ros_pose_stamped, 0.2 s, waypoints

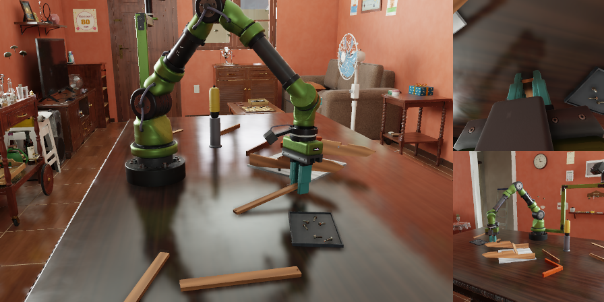R 361 -217 27, -4 -2 -100, 39 -92 0, 17. Camera 73 -1130 382, 11 96 -27, 99 -12 -2
pose: {position: {x: 0.3610, y: -0.2168, z: 0.0269}, orientation: {x: 0.980, y: 0.198, z: -0.020, w: 0.004}}
gripper: {position: 0.0174}

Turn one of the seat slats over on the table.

pose: {position: {x: 0.3613, y: -0.2163, z: 0.0159}, orientation: {x: 0.980, y: 0.198, z: -0.003, w: 0.002}}
gripper: {position: 0.0004}
